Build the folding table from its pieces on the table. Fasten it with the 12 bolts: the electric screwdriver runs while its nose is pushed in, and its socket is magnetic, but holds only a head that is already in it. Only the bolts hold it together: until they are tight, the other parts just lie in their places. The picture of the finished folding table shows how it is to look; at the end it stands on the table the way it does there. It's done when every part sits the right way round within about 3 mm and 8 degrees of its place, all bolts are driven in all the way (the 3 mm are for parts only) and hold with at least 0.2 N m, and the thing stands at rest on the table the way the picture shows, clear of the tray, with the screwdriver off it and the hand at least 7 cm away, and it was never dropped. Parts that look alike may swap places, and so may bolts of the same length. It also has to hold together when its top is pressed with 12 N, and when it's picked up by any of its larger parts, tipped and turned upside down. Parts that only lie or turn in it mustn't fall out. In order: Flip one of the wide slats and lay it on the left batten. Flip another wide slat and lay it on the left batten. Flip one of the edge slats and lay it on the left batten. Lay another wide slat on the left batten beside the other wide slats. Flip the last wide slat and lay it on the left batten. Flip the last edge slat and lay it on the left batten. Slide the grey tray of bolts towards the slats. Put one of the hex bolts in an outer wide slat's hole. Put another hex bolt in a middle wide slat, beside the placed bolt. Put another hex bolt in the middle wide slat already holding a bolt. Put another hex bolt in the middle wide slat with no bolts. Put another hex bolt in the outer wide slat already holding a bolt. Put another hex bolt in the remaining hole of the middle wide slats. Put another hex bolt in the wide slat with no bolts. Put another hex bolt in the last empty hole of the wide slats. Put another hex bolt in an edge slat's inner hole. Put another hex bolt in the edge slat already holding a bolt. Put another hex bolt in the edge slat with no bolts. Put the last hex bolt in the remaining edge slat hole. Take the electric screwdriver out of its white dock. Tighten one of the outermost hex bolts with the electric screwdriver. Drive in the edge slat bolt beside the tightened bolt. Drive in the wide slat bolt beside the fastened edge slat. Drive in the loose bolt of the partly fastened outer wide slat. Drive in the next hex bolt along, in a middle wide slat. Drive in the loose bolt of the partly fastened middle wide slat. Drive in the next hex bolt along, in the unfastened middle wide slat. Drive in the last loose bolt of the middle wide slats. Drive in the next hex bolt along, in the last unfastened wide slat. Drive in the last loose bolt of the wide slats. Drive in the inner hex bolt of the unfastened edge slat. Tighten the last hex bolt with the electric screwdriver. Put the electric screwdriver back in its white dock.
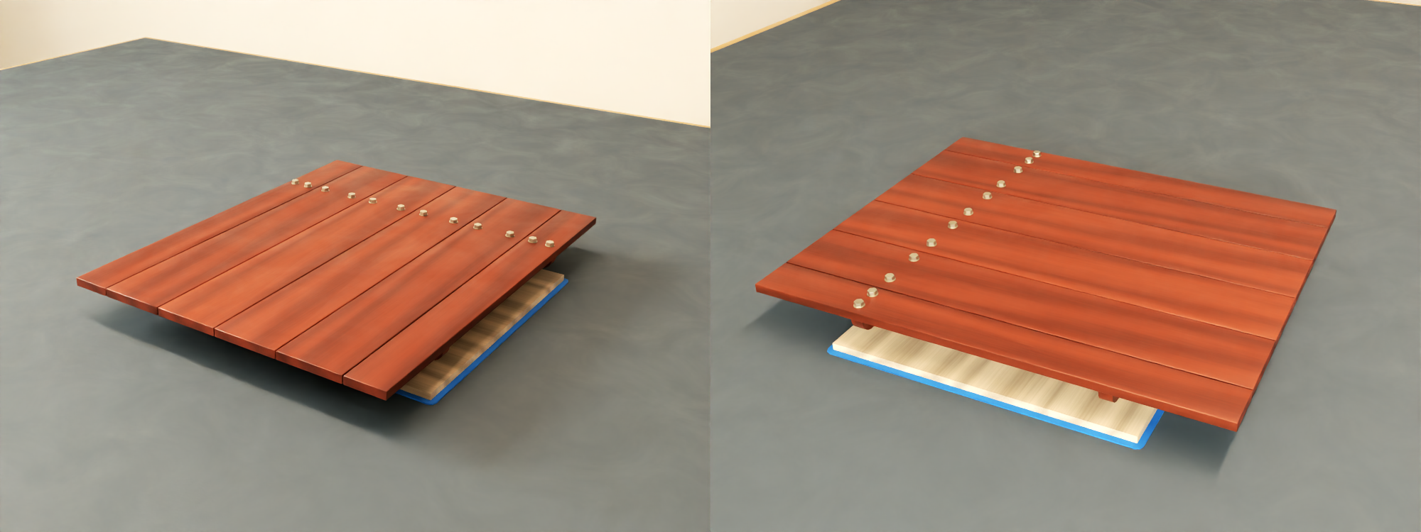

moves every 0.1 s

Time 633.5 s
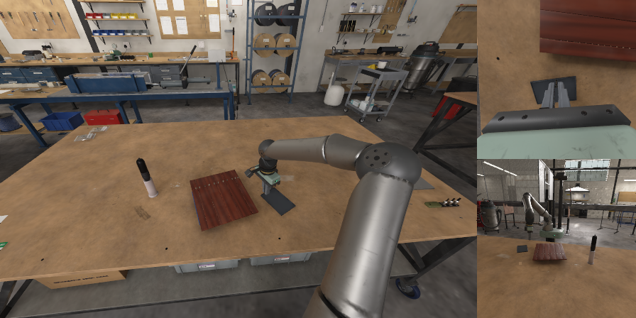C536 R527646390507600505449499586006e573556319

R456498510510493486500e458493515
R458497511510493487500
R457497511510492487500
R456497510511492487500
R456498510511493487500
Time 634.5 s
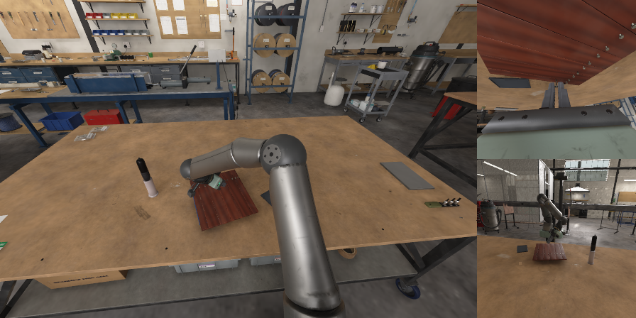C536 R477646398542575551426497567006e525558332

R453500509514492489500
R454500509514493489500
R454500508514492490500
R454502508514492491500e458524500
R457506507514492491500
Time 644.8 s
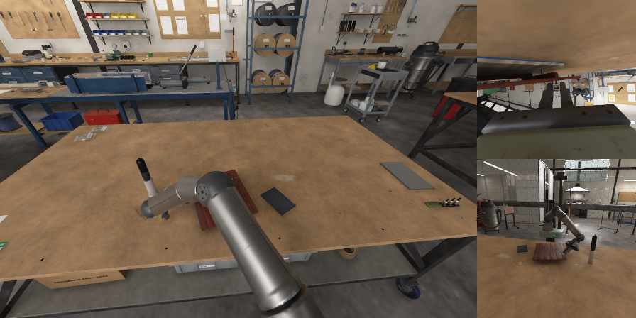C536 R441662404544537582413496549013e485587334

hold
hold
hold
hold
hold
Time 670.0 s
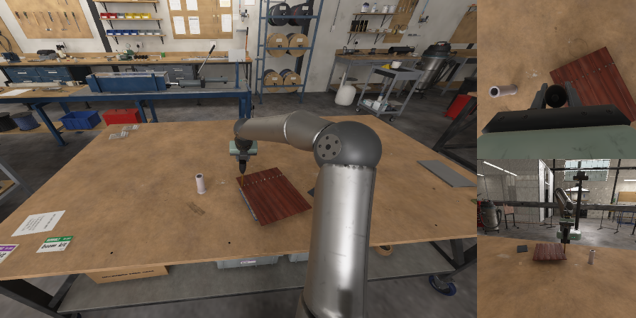C536 R505619416500590544600501498034e546543315

R505493503
R506498503
R506500502
R504501501
R502502501
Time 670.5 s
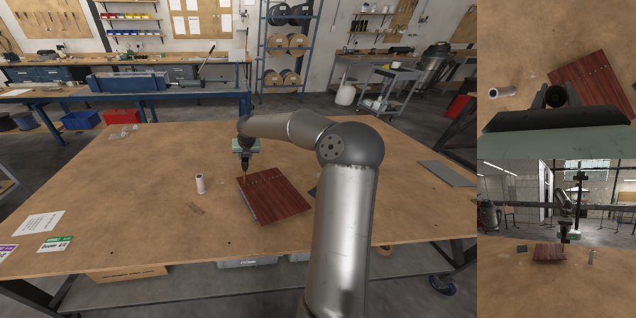C536 R508618417500590544600501498034e547543315

R501503500
R500502500
R500501500
R500501500
R500501500
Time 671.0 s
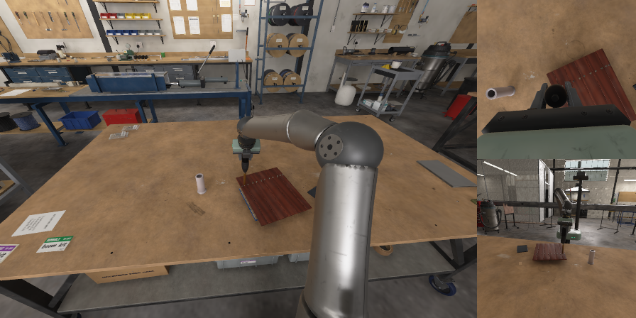C536 R508619418500590544600501498034e547543316

R500501500
R500501500e503502502
R500503500
R501504500
R501505500
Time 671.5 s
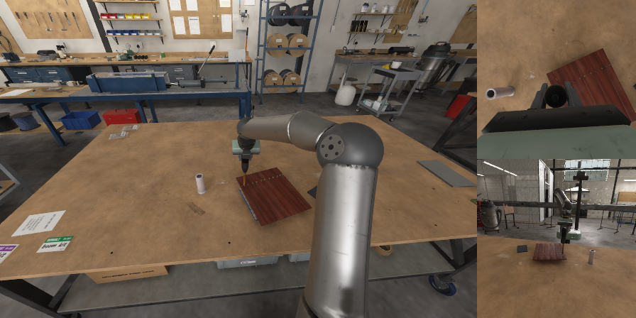C536 R508620418500590544600501498034e548544316

R501506500
R500507500
R500506500
hold
hold
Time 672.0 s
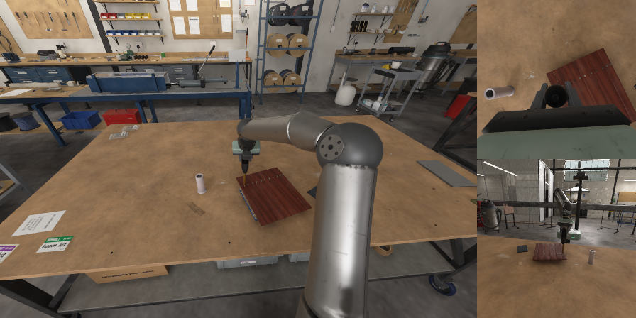C536 R508621418500590544600501498034e548544317

hold
hold
R500505500
R501505500
hold
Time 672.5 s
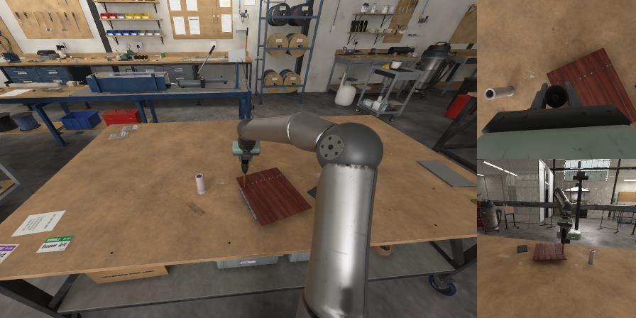C536 R508621418500590544600501498034e548544317

hold
hold
R501505500
hold
hold
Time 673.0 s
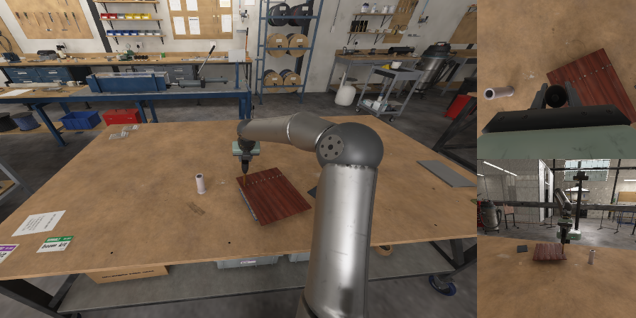C536 R508621418501590544600500498034e548544317

hold
hold
R500505500
hold
hold
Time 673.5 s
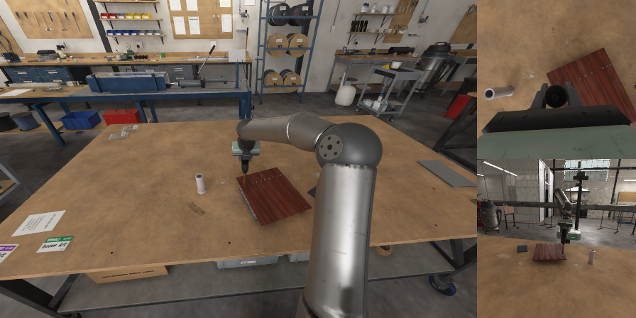C536 R508621418500590544600501498034e548544317

hold
hold
hold
hold
R500504499
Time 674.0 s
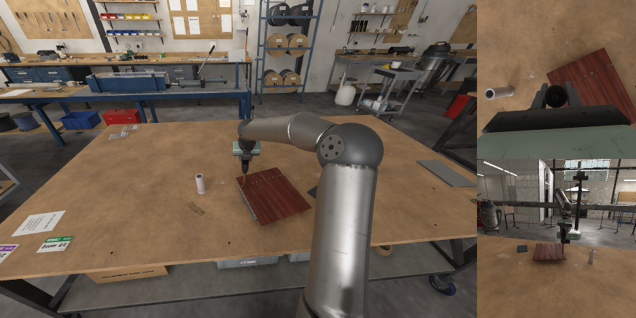C536 R508621418500590544600501498034e548544317

hold
R501505501
R501505500
hold
hold
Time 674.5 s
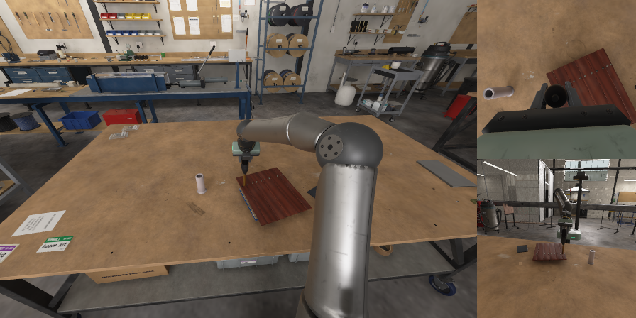C536 R508621418501590545600500498034e548544317

hold
hold
hold
hold
R501505501
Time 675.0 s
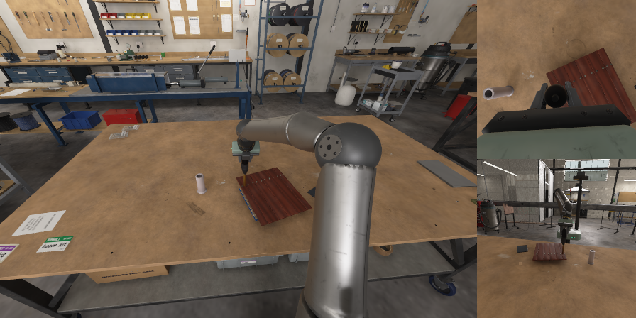C536 R508622418501590543600500498034e548544317

hold
hold
hold
hold
hold
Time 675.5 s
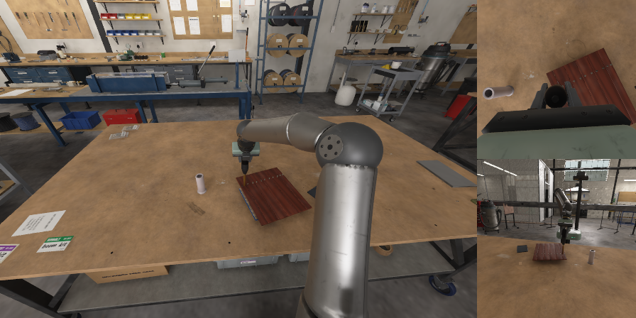C536 R508622417501589545600500498033e548544317

hold
hold
hold
hold
hold
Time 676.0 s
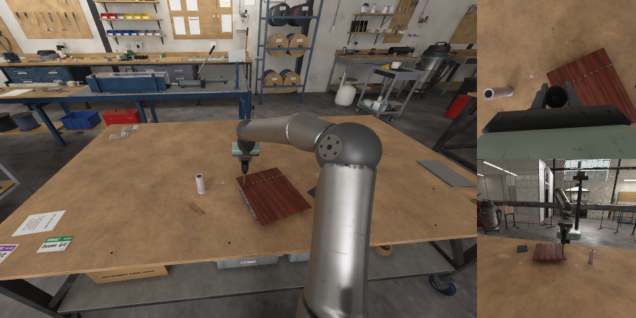C536 R508622418501590544600500498033e548544317

hold
R501505501
hold
hold
hold
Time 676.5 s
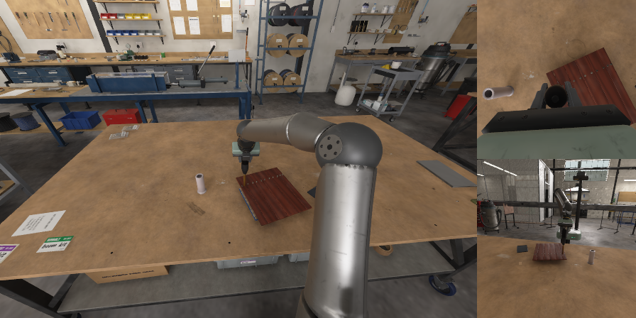C536 R508622418501590544600500498033e548544317

hold
hold
hold
hold
hold
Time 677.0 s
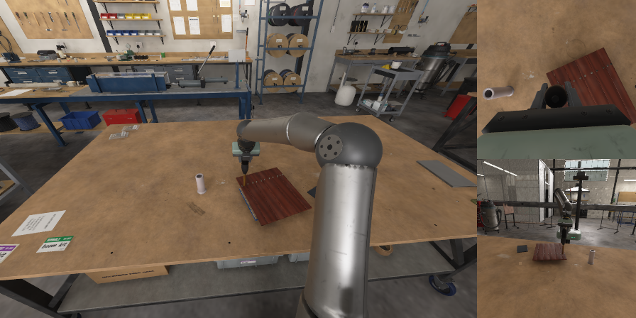C536 R508622418501590544600500498033e548544317

hold
hold
hold
R501504501
R501501501
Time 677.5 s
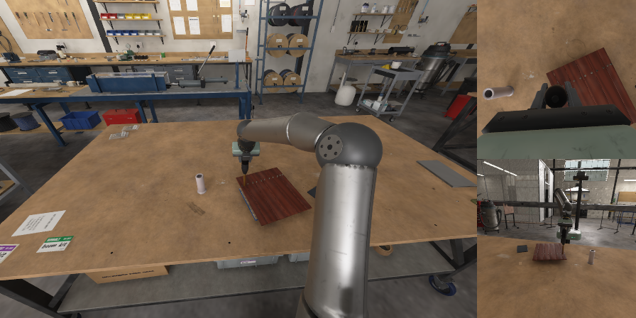C536 R508622418501590544600500498033e548544317

R500497501
R500495501
R500495501
R499493501
R498492501
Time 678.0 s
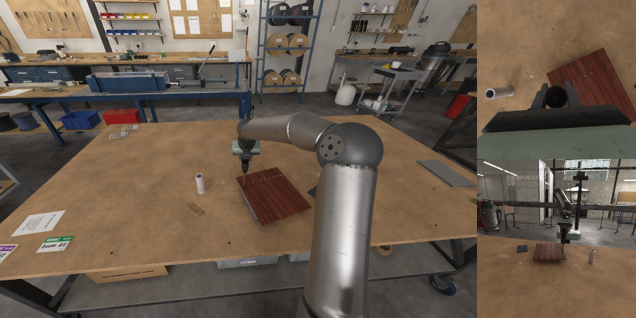C536 R508620418500590544600501498033e548544316

R497493500
hold
hold
hold
hold
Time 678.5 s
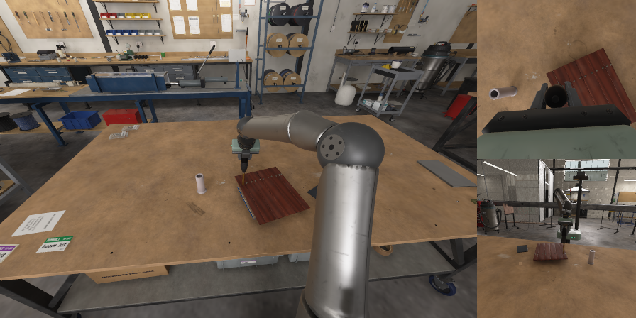C536 R507619418499590544600503498033e548544316

hold
hold
hold
hold
hold
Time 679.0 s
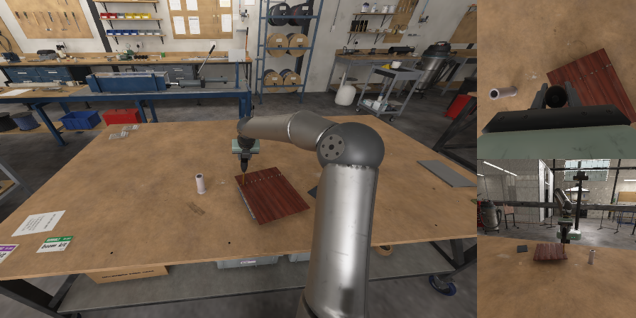C536 R507619418499590544600503498033e548544316

hold
hold
R501498499
hold
hold
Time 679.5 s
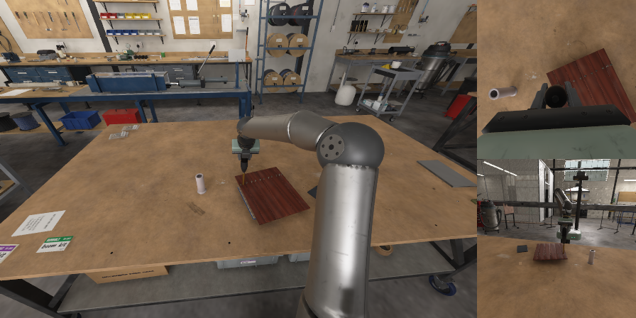C536 R507619418499590544600502498033e548544316

hold
hold
hold
hold
hold
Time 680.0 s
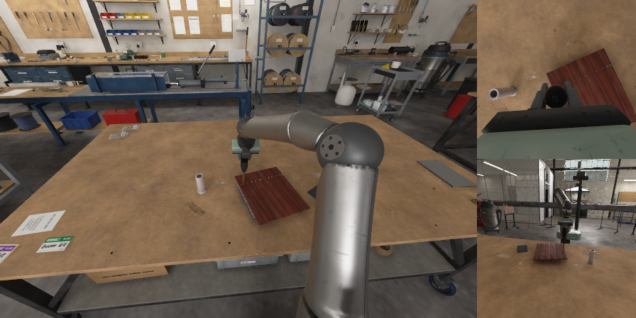C536 R507619418499590544600502498033e548544316

hold
R501500499
R502504499
R503507499
R503507499
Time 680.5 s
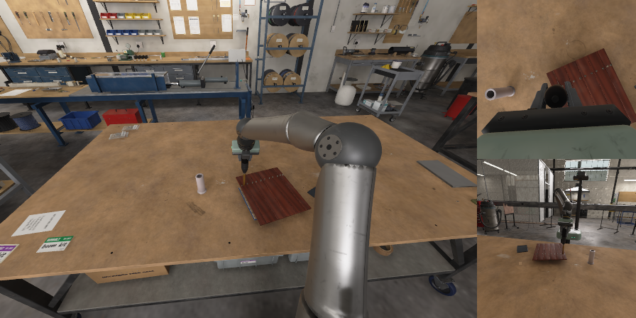C536 R507621418501590544600500498033e547544317

R501507499
R501508499
R501508499
hold
R501505499
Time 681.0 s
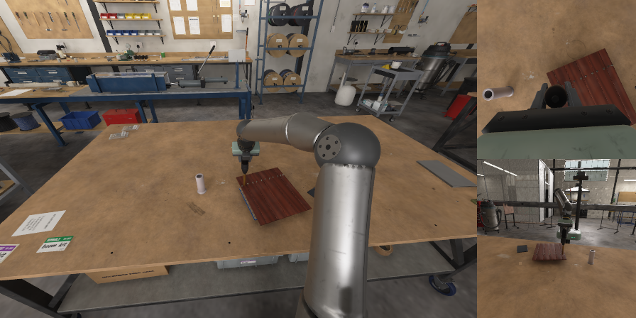C536 R508622418501590544600500498033e547544317

R503503498500500503500
R505502499499500504500
R506503501497501505500
R505505504496501504500
R501505505495500501500
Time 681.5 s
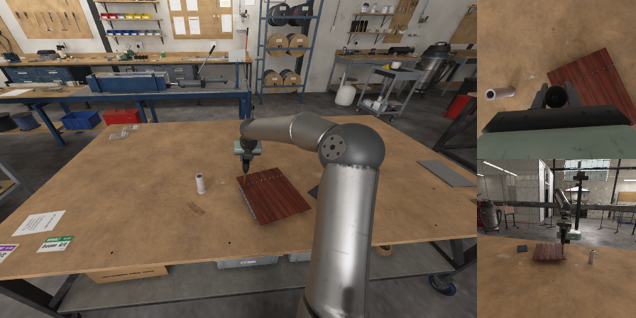C536 R509621419498590543600504498033e550545317

R497505504496500498500
R494505501497501495500
R493502498500500495500
R495502496502500496500
R496502494503500497500
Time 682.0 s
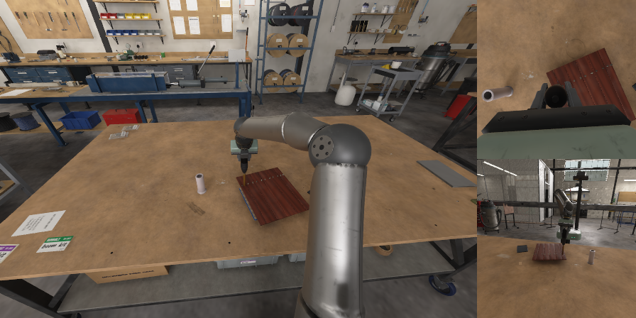C536 R506622419504591542600497498033e545546319

R498502493504500499500
R501502493504500501500
R504501494503500503500
R505501496502500504500
R506502498500500504500
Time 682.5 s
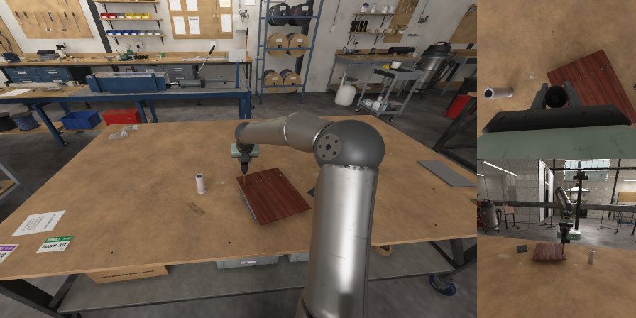C536 R507621416501587549600500498033e546541313

R506502501498500504500
R505502503496500504500
R503502504496500503500
R499502503496500499500e504508511
R496502502496500497500
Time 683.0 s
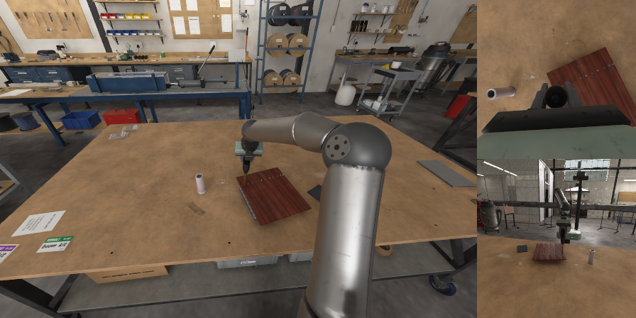C536 R509621418497589545600504498033e550544316

R496502500498500497500
R497501498500500498500
hold
hold
hold
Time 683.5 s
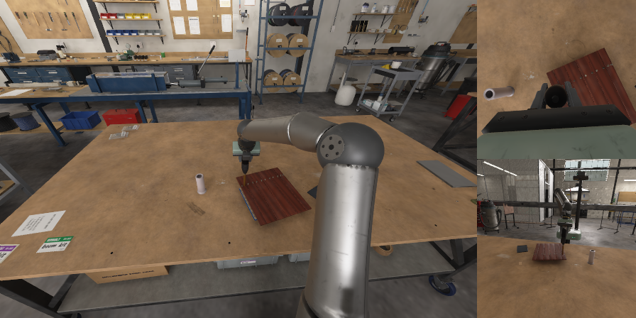C536 R508621417500589545600501498033e548544316

hold
hold
hold
hold
hold
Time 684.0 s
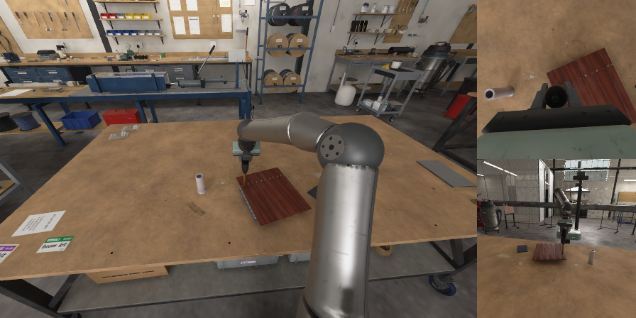C536 R508621417500589545600501498033e548544316

R499501500
R499499499
R499497499
R500495499
R499493500
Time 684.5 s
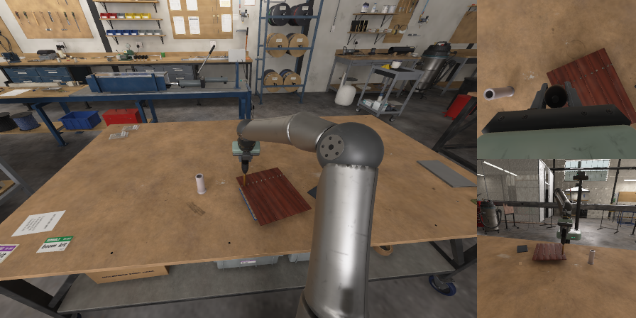C536 R508621417500590544600501498033e548544316

R498493500
R498496500
hold
hold
hold
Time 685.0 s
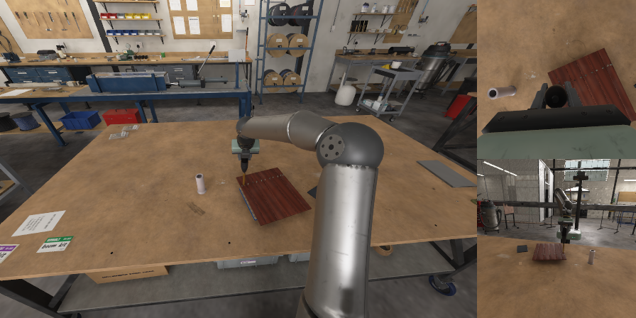C536 R507619417500590544600501498033e548544316

hold
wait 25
R500496500
R500489500
R500484500
R500484500
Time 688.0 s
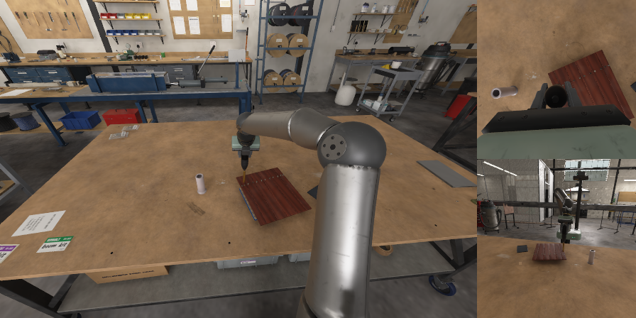C536 R507615418500590544600501498033e548543315

R499489500
R500494499
hold
R500499500
hold
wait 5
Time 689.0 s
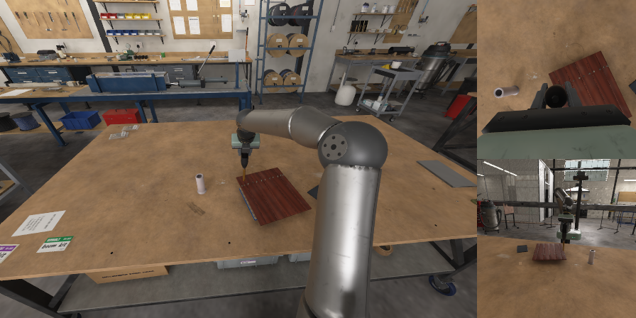C536 R507613418500590544600501498033e548542315

R504494501
R509489503499502499500
R512494504
R511507505499502500500
R508515503499502500500
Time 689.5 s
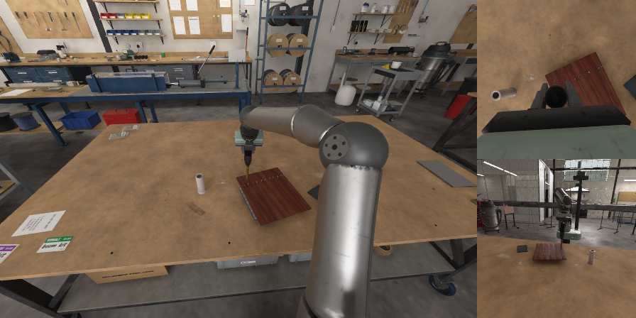C536 R512612419502590543600500495033e549543315

R503517501
R500513499
R500507500
R500504500
hold
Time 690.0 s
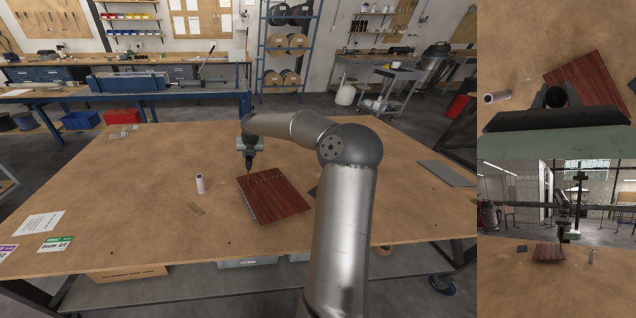C536 R512618420503591542600500494033e549545317

R500501499
hold
hold
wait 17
R500500500
hold
